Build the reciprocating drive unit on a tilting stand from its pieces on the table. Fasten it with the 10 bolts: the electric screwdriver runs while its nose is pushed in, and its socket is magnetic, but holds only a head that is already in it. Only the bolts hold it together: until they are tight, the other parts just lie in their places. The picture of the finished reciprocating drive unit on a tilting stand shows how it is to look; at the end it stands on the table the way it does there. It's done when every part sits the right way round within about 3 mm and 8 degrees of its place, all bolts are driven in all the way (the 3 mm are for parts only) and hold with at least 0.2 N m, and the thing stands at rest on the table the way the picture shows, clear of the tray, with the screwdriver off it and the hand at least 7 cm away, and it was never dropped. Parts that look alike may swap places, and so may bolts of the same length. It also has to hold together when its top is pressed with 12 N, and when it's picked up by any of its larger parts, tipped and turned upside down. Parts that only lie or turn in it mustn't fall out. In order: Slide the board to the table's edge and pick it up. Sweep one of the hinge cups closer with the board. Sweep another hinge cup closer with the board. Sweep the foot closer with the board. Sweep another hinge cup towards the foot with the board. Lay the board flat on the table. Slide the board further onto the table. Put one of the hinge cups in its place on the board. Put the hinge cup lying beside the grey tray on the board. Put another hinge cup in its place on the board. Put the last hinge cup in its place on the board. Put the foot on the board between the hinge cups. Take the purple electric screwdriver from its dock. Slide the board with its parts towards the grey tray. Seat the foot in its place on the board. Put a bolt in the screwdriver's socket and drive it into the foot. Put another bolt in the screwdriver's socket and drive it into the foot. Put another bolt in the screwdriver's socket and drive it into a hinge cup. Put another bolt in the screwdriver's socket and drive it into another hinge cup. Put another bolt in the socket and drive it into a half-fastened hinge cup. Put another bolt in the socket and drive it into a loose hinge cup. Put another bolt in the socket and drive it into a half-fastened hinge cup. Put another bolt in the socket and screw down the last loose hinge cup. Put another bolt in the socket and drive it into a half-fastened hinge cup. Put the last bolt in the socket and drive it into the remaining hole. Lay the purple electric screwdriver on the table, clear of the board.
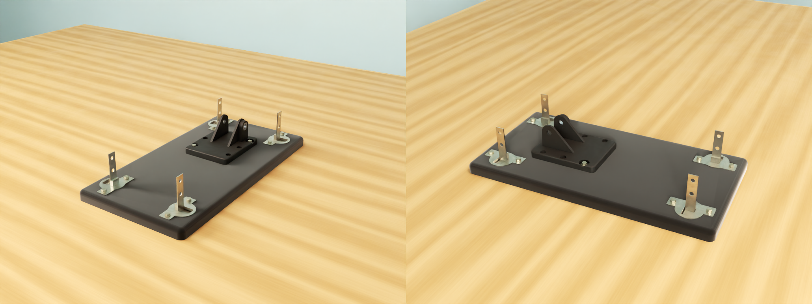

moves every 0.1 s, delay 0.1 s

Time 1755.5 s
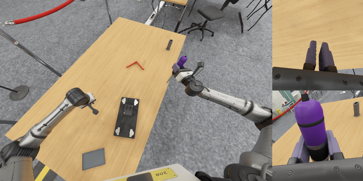C566 R568621352480512597593534515036e640600255 L421656295491598515419501442010e373620227 E490565

R554526549482538533500
R555527544486540538500e480513523
R550527534492539538500
R544525525497537533500e480514517
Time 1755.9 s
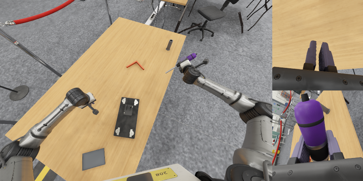C566 R591633370522533592555574460036e632606264 L421656295490598515419501442010e373620227 E490565

R537525517501533528500e482513515
R530521512504528522500
R523517508505523517500e486510510
R517513505505519513500
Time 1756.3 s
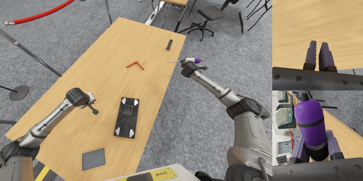C566 R604642376543541580511586450036e626610269 L421656295491598515419501442010e373620227 E490565

R512509503504514509500e491504507
R508507501502509505500
R504502500501504502500
hold
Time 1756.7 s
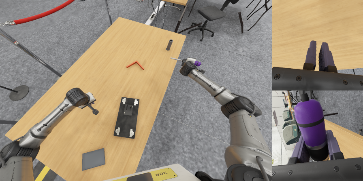C566 R609646377553543573491588454036e622613272 L421656295491598515419501442010e373620227 E490565

hold
R500499501
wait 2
R502501500500502500500
R504503500499506501500
R507506500497510502500e492499509
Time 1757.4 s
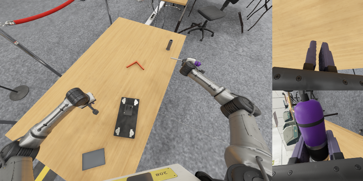C566 R609646377554544572490588454036e621614272 L421656295491598515419501442010e373620227 E490565

R510509500495514503500
R511512500495517504500e484499515
R510515497494521505500
R509515495494524506500e477498520
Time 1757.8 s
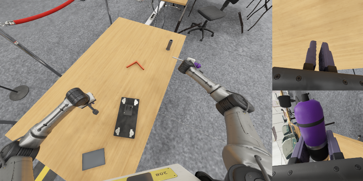C566 R613651376566551555475584452036e614614279 L421656295491598515419501442010e373620227 E490565

R507515493494525507500
R505514492494527508500e473496521
R501515489495528509500e471494521
R497512489496528509500
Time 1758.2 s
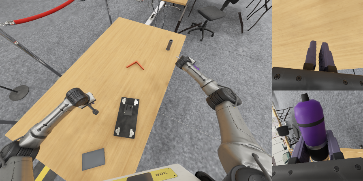C566 R616658373575561526452577458036e606613285 L421656295490598515419501442010e373620227 E490565

R494512488496527510500e469493519
R491511487498527510500
R489508487499528510500e472491516
R486507487500528510500
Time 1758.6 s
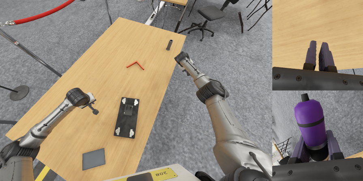C566 R614664368569572492428566480036e593610293 L421656295490598515419501442010e373620227 E490565

R481505486502531511500
R476504484503532512500e487491507
R476502486503528510500
R481499490503522508500
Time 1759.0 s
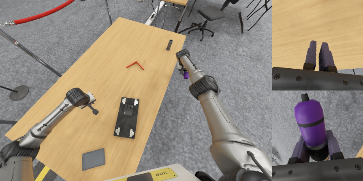C566 R605667360543584466417551522036e584606298 L421656295490598515419501442010e373620227 E490565

R485498493503516506500e515503495
R489497495503511504500
R493498497502507502500
R496499499
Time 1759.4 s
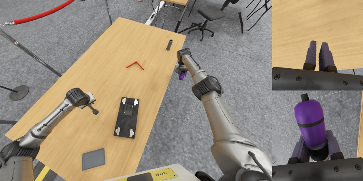C566 R599667358528588461420544542036e588607296 L421656295491598515419501442010e373620227 E490565

R498499500500501501500
hold
hold
hold
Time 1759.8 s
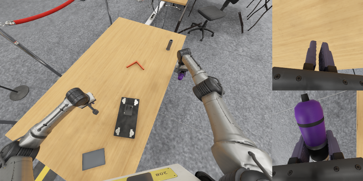C566 R598667357526588461421542545036e589608296 L421656295491598515419501442010e373620227 E490565

hold
R497499501501500500500
R487502504502502501500
R471506508504506503500
